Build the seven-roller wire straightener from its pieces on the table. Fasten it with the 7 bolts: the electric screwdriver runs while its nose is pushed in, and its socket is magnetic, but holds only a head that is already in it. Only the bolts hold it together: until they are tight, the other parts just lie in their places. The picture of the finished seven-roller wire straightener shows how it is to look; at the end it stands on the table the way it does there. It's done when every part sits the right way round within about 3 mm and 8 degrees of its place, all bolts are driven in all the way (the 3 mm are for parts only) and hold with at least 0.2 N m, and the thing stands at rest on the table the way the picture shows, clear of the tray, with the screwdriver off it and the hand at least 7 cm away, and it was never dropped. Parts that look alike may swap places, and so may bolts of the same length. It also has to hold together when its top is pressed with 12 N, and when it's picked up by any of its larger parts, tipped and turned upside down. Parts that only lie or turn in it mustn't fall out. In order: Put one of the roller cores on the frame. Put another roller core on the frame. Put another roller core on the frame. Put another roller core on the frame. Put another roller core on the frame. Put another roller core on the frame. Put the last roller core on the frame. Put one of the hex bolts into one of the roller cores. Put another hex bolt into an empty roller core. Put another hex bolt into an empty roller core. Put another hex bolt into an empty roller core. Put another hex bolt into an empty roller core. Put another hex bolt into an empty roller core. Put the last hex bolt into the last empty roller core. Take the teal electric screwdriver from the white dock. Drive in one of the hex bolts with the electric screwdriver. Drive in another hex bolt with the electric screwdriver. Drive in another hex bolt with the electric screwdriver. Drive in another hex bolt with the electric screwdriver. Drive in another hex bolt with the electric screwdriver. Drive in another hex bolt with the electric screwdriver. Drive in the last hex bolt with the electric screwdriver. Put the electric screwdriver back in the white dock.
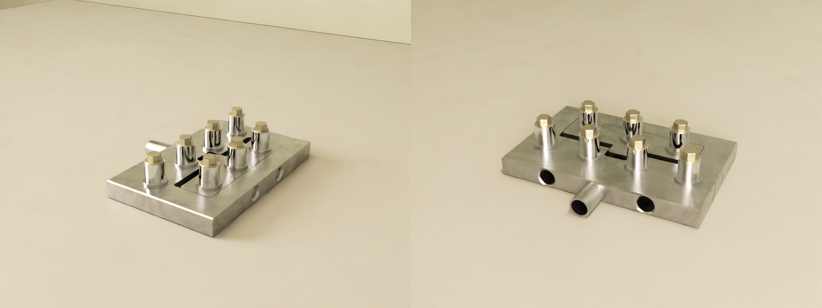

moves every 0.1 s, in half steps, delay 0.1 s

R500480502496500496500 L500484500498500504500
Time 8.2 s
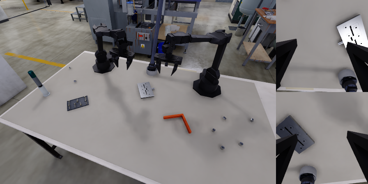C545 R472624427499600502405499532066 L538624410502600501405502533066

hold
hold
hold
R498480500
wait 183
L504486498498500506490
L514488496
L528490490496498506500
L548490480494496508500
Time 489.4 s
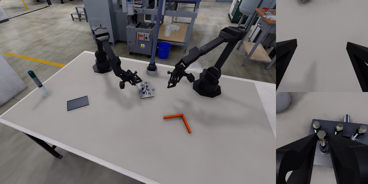C545 R502667446574560530540496408013 L551660425471595511531499595066

R506496496
R504496494494496496500
R504496494
R504496494
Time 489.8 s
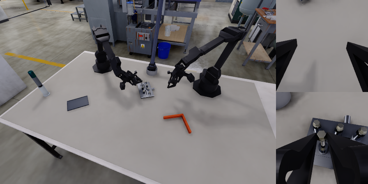C545 R502668446574559530543492410013 L551660425471595511531499595066

R504494494498500498500
R504492494
R504492494
R504492494500500498500
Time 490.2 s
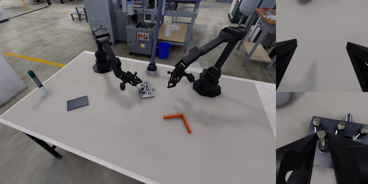C545 R502669446574560531543493410013 L551660425471595511531499595066

hold
R504492494
hold
hold
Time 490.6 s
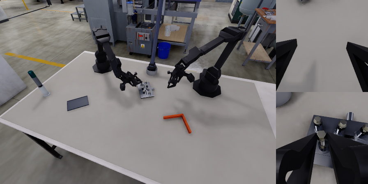C545 R502670446574560532544494410013 L551660425471595511531499595066

hold
R504484492
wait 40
R506486492498502498500
R506488490498504498500
R508492488500506498500
R508494488500508498500
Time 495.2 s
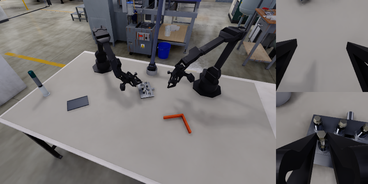C545 R502671446574560532543494410013 L551660425471595511531499595066

R508496488
R506496490500506498500
R504498494
R504500496500502500500
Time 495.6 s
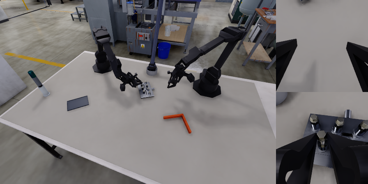C545 R502672445574560530541495409013 L551660425471595511531499595066

R504500498
R504502500502500500500
hold
R504496500500500498514
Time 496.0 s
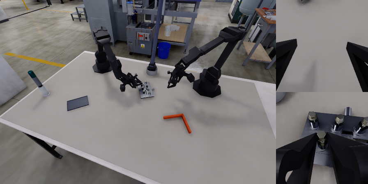C545 R502673445574560530540496408013 L551660425471595511531499595066

R504492498498500498509
hold
hold
hold
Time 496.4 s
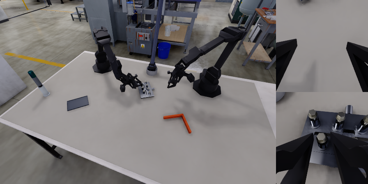C545 R502674445574560530540497408022 L551660425471595511531499595066

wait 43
R504486498
R506472494496500496500
R508456490492500494500
R508446488
R504438486492502494500
R494436490494504496500
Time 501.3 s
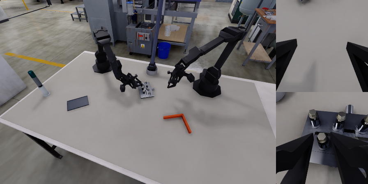C545 R502674445574560530540497408022 L551660425471595511531499595066

R480438494496508498540
R460440496498514500500
R442442496498522504500
R422444492498528506500
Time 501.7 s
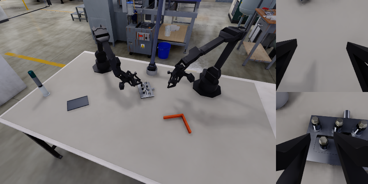C545 R500668445574560529538498407035 L551660425471595511531499595066

R408446488498534506500
R396450490498538506500
R388452492498542506500
R384452494496544506500
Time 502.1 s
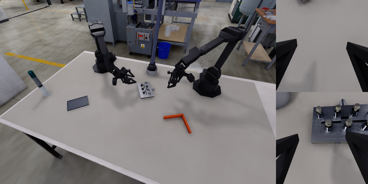C545 R487663445575564518523501403062 L551660425471595511531499595066

R386452496494546506500
R388456494492548506500
R390460494492548504500
R392464492492548504500
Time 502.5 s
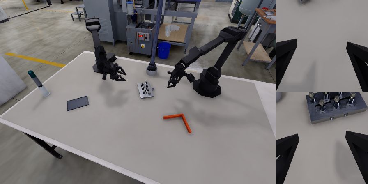C545 R469658444574567500499501400062 L551660425471595511531499595066

R394466490494548504500
R396466490494548504500
R396468490494548504500
R396470492494548504500
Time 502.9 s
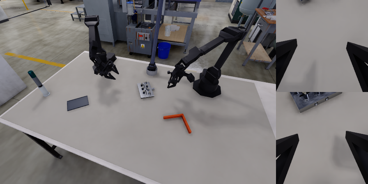C545 R451654443569569478471499404062 L551660425471595511531499595066

R398472494494548504500
R398474496492548504500
R398474496492548504500
R398474494492550504500
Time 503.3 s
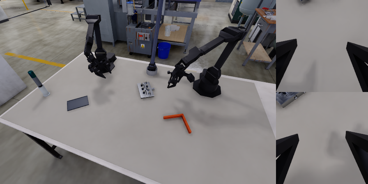C545 R437651443561570463450497413062 L551660425471595511531499595066

R398474494494550502500
R396476494494550502500
R394476496494550502500
R392478498494550504500
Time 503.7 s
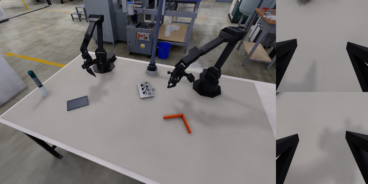C545 R420648442546570445427494431062 L551660425471595511531499595066

R392478498494550504500
R390474496492550504500
R388468496492548504500
R388470498494548502500
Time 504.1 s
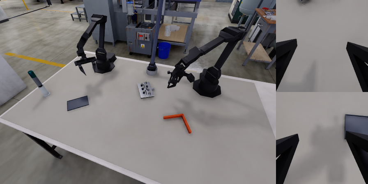C545 R405646441531569435414493450062 L551660425471595511531499595066

R388474498494548502500
R386472498494546502500
R386472498494546502500
R386472498496544502500
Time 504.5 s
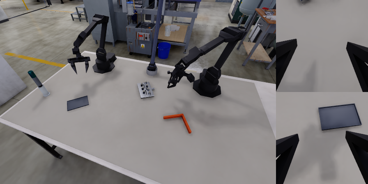C545 R389645442514569429404492473062 L551660425471595511531499595066

R384472500496544502500
R380474502496544500500
R374474504496544500500
R366476504498546500500
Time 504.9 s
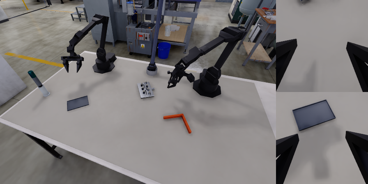C545 R373643443498569428400493496062 L551660425471595511531499595066

R360478502498546500500
R356480502496546500500
R352480502496544500500
R352480502494542500500
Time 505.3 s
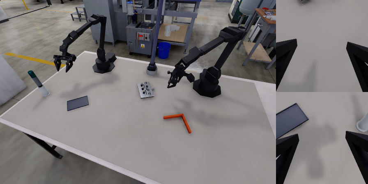C545 R351643444481570431403496523062 L551660425471595511531499595066

R354482500494540500500
R366484496494534502500
R382488490494528502500
R406490476496520504500
